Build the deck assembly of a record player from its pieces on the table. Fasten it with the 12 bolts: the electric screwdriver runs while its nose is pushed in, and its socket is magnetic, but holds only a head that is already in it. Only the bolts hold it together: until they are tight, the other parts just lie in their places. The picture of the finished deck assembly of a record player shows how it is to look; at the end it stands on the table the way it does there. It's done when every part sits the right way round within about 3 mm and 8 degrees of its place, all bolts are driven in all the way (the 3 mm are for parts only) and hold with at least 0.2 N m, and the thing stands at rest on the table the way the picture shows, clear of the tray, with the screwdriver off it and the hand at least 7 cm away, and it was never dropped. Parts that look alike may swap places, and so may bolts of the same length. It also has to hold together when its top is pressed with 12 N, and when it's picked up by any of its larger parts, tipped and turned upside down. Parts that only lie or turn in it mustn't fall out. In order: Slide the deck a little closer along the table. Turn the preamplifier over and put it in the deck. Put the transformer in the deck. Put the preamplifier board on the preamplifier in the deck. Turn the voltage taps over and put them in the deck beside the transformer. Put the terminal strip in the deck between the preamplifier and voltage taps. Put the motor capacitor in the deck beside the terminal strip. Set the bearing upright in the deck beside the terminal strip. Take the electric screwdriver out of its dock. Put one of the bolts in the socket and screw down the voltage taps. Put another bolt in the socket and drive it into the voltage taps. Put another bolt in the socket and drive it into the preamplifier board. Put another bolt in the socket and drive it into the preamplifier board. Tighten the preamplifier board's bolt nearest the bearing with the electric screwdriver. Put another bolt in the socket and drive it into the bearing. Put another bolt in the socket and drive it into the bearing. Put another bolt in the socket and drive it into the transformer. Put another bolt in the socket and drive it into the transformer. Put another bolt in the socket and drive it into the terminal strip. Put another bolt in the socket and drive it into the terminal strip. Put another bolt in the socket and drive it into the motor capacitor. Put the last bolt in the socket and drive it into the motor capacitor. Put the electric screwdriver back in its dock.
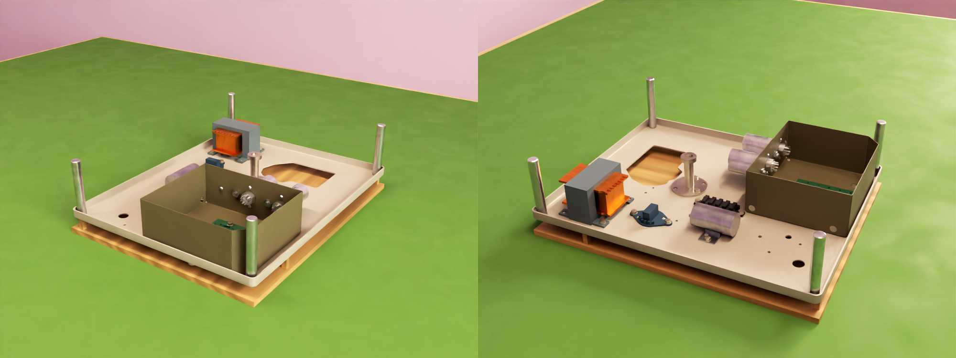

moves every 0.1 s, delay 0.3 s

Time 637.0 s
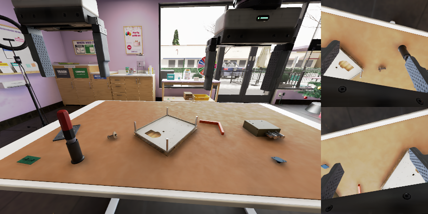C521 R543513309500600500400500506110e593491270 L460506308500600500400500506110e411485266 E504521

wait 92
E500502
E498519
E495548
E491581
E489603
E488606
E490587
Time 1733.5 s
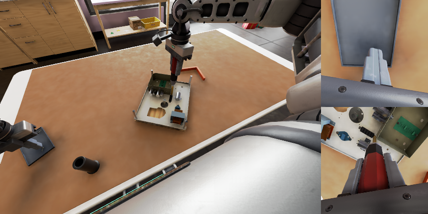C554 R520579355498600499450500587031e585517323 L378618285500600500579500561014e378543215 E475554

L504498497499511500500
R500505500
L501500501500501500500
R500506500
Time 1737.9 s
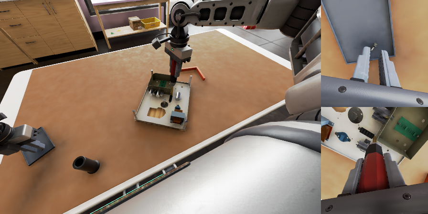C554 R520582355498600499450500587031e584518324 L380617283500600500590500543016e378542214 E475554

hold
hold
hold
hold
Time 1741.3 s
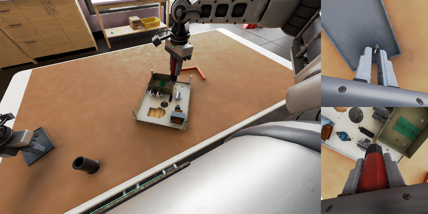C554 R520577355498600499450500587031e585515323 L379620281500600500598500518011e378543213 E475554

R485464489498500503500
R473468482497500506500
R465474477495500508500
R461481474494500510500
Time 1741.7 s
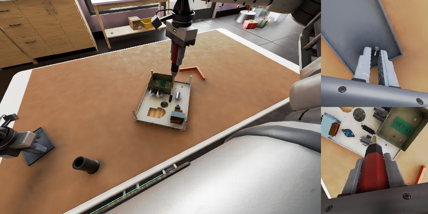C554 R519563354497600498450500587031e584510322 L379621282500600500599500516002e378543214 E475554

R457489472493500512500
R454495471493500513500e486500505
R453498470493500513500
R452499469492500513500
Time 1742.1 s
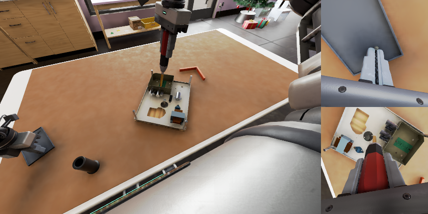C554 R504553344484598491450500587031e578508324 L379621282500600500599500516002e378543214 E475554

R452499470492500513500
R452498470492500513500e481505506
R454498470494500512500
R456498470495501511500
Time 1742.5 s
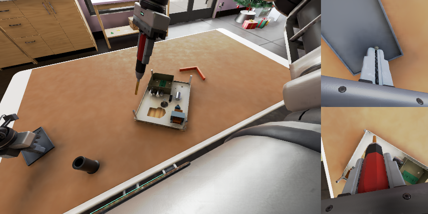C554 R483552332466592480450500587031e571509327 L379621282500600500599500516002e378543214 E475554

R462500475496501508500
R470504480497500505500
R478508487498500503500
R485511492499500502500
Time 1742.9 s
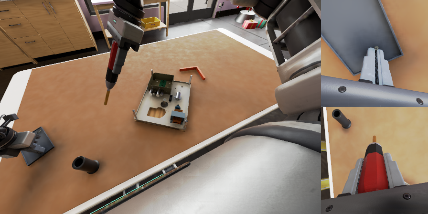C554 R463552318451583473451500587031e561511329 L379621282500600500599500516002e378543213 E475554

R493509496
R498503499
hold
R500499500
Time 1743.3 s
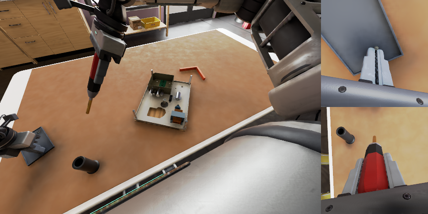C554 R456555314449581471451500587031e556513330 L379621282500600500599500516002e378543213 E475554

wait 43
L500498500
L501492499
L503486501502502499500
L508484504504505498500
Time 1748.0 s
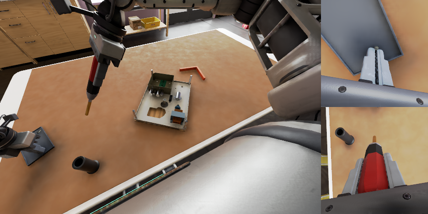C554 R456556314449581471451500587031e556513330 L379620281500600500599500516002e378542213 E475554

L516484508507510497500
L526485511512517495500
L534485514515522493500
L536484515516524492500
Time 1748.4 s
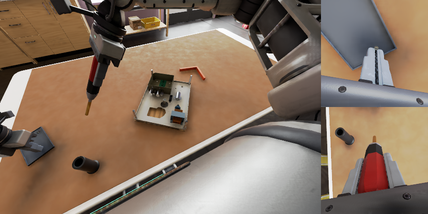C554 R456556314449581471451500587031e556513330 L383615283503600505600496508002e378540211 E475554

L537483516516524492500
L538483515517524492500
L538483514517524492500
L537483513517524492500
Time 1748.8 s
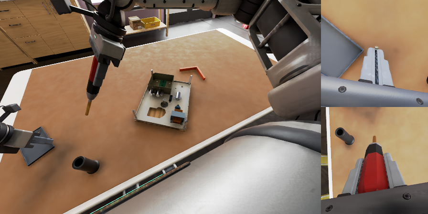C554 R456556314449581471451500587031e556513330 L398608289519595524596488473002e378539206 E475554

L537483513516524491500
L537481512516524491500
L536481511516523492500e500503508
L534482510515522493500
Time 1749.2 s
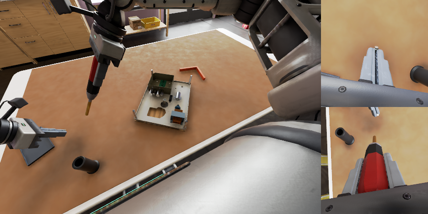C554 R456556314449581471451500587031e556513330 L416600295543583536575489435002e378541206 E475554

L529485509513518495500
L522488507508512496500
L515488506504506498500
L510489505502503499500
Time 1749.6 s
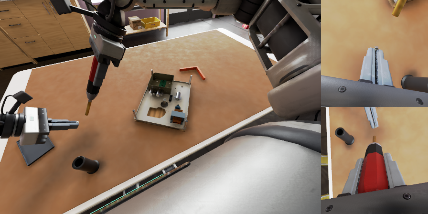C554 R456556314449581471451500587031e556513330 L428593299560571536554497416002e378543210 E475554

L507491504
hold
L501499500
hold
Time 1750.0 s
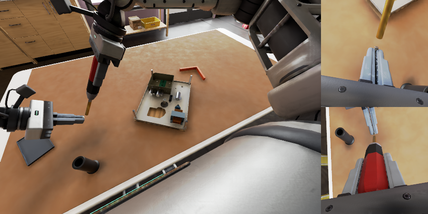C554 R456556314449581471451500587031e556513330 L433589301564568536549500413002e378543213 E475554

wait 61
L501500501
L503500502
L504500502
L504500502
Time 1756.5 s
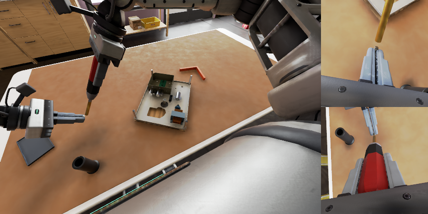C554 R456556314449581471451500587031e556513330 L433589302564568536549500413002e378543213 E475554

L503499502
L502499501
L501499500
L501499500
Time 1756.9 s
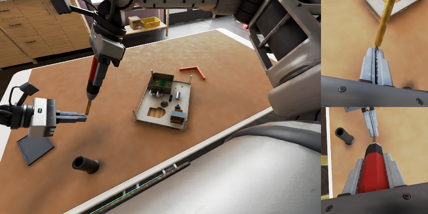C554 R456556314449581471451500587031e556513330 L435589302564568535549500413002e378544214 E475554

L501498500
L502497501
L502496501
L503495502
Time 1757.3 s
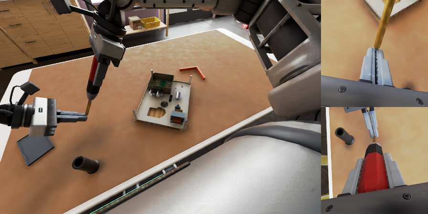C554 R456556314449581471451500587031e556513330 L435588302564568536549500413002e378544215 E475554

L503494502
L504494502
L504494502
L504494502
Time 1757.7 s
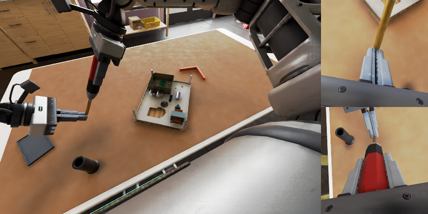C554 R456555314449581471451500587031e556513330 L436587303563569535549499413002e378543215 E475554

hold
hold
hold
hold
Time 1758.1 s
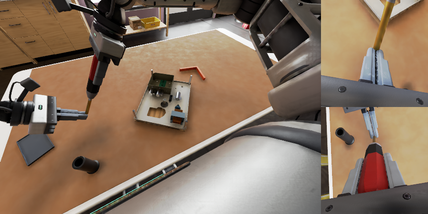C554 R456555314449581471451500587031e556513330 L436586303563569535549499413002e378543216 E475554

hold
hold
hold
hold
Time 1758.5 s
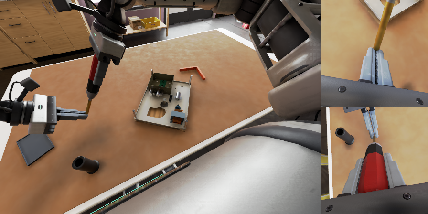C554 R456555314449581471451500587031e556513330 L436586303563569535549499413002e378543216 E475554

hold
hold
hold
hold
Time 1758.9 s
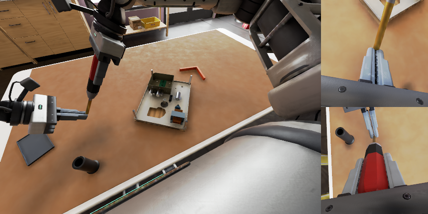C554 R456555314449581471451500587031e556513330 L436586303563569535549499413002e378543216 E475554

R499502499499500501500
hold
hold
R498502498
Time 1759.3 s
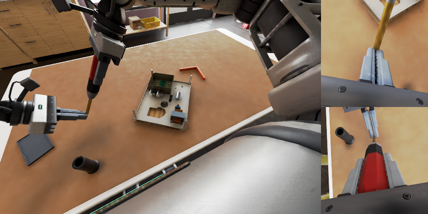C554 R456555314449581471451500587031e556513330 L436586303563569535549499413002e378543216 E475554

hold
hold
hold
hold
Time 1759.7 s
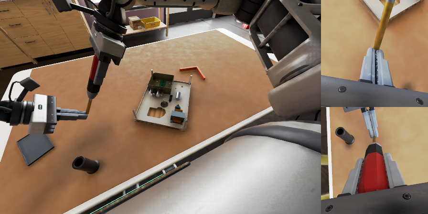C554 R456555314449581471450500587031e556513330 L436586303563569535549499413002e378543216 E475554

hold
hold
hold
hold
